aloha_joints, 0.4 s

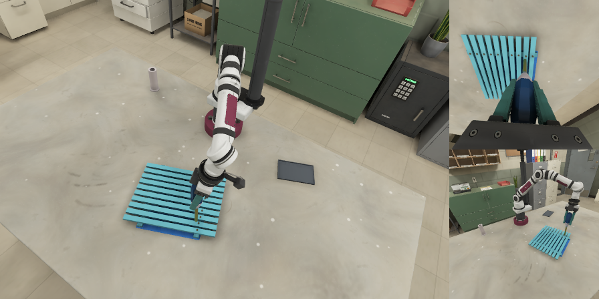R joints -29 44 70 -39 82 81, 457 183 168, 9 -23 -97, 94 34 0, 34. Camera 809 435 902, -59 -30 -75, -54 84 9
[-0.504, 0.761, 1.219, -0.685, 1.436, 1.418, 0.42]

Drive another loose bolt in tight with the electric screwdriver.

[-0.519, 0.771, 1.207, -0.687, 1.444, 1.429, 0.00]
